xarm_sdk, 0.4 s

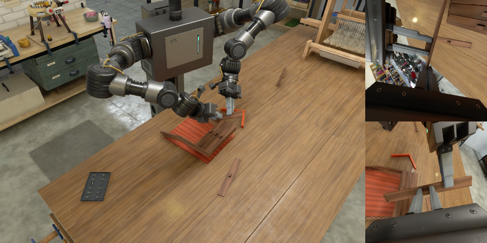R 522 -80 240, 0 77 -63, 74 43 52, 18. L 554 -38 265, 68 -47 -56, 0 77 -64, 4. Base. Camera 1226 -648 1008, -65 37 -66, 51 86 -3
right.set_servo_cartesian([522.0, -79.7, 240.1, 140.5, -34.7, 145.4])
right.set_gripper_position(140)
left.set_servo_cartesian([554.3, -37.6, 265.3, -131.0, 31.6, -149.1])
left.set_gripper_position(29)
base.move(0.0, 0.0, 0.0)

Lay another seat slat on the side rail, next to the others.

right.set_servo_cartesian([521.9, -79.5, 240.2, 140.4, -34.6, 145.5])
right.set_gripper_position(0)
left.set_servo_cartesian([554.5, -37.5, 265.2, -131.0, 31.5, -149.1])
left.set_gripper_position(168)
base.move(0.1, 0.0, 0.0)
